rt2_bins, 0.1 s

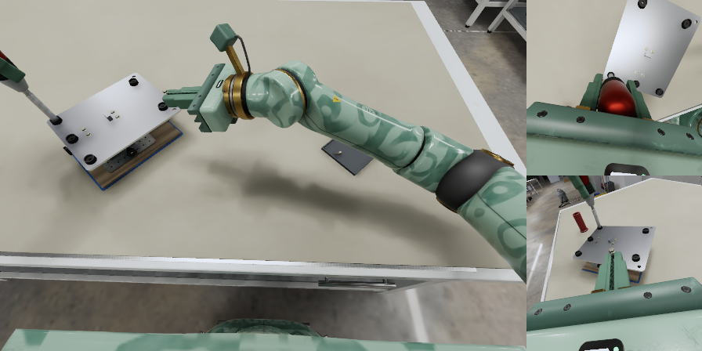R 526 169 155, 25 93 -27, 97 -25 0, 3. L 542 434 199, 23 -15 -96, -56 -83 -1, 36. Base. Camera 198 2 455, 51 1 -86, 3 -100 0

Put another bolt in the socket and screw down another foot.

0 128 128 128 128 128 128 255 128 128 129 128 128 128 255 128 128 128
